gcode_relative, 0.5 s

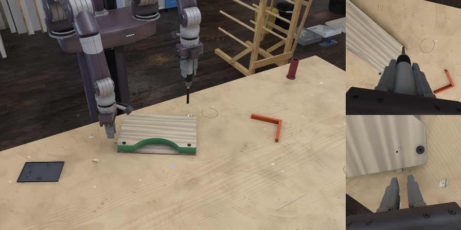R 455 -150 57, 0 0 -100, 87 -50 0, 20. L 471 190 253, 0 0 -100, 0 100 0, 32. Base. Camera 1415 -361 899, -70 35 -62, 46 89 -1

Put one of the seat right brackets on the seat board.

T1 G91 G1 X0.4 Y0.4 Z-37.2
T2 G91 G1 X0.0 Y0.0 Z0.0 A0.0 B0.0 C0.0 S22.1
